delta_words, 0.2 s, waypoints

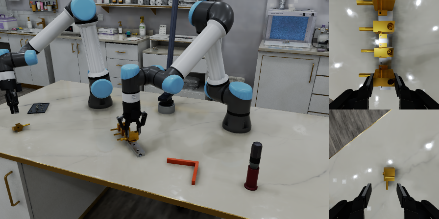R -752 565 1308, 18 94 -28, -66 33 67, 55. L -137 587 1122, 1 100 0, 90 -1 44, 42. Camera 674, 0 39 92, 100 -1 0

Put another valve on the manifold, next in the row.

R right 2 down 9 near 2 tipaway 0 L right 1 down 4 tipaway 0 close 10
